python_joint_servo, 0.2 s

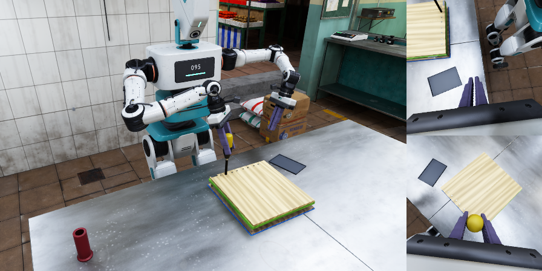R joints 73 24 -71 111 65 -92 44, 458 -16 933, 28 20 -94, 58 -81 0, 37. L joints 77 92 -85 121 -76 73 -64, 330 334 889, 1 -34 -94, -100 0 -1, 6. Torso joints 350. Base. Camera 1297 -650 1555, -75 46 -47, 51 86 2
right.servo_j([1.272, 0.421, -1.237, 1.933, 1.133, -1.612, 0.777])
right.gripper.move(0.037)
left.servo_j([1.338, 1.598, -1.492, 2.113, -1.334, 1.267, -1.116])
left.gripper.move(0.006)
torso.move(0.350)
base.move(0.000, 0.000, 0.000)

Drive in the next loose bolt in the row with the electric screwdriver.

right.servo_j([1.276, 0.417, -1.235, 1.927, 1.140, -1.618, 0.776])
right.gripper.move(0.027)
left.servo_j([1.338, 1.597, -1.492, 2.112, -1.334, 1.268, -1.116])
left.gripper.move(0.008)
